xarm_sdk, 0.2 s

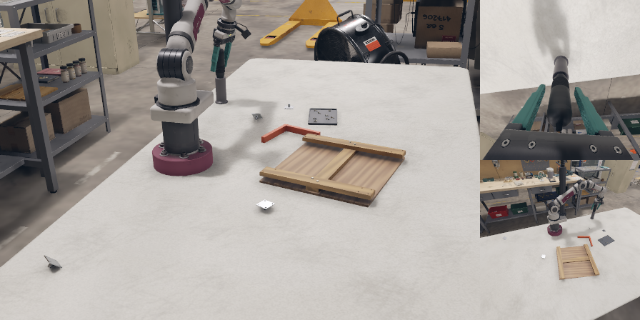R -83 545 898, -27 7 -96, -26 -97 0, 60. Camera 624 -1317 1419, -30 86 -41, 95 31 -4
arm.set_servo_cartesian([-82.5, 544.5, 898.4, -179.9, 16.0, -15.0])
arm.set_gripper_position(633)

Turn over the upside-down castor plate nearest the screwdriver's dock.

arm.set_servo_cartesian([-80.5, 543.5, 899.4, -179.9, 16.0, -15.0])
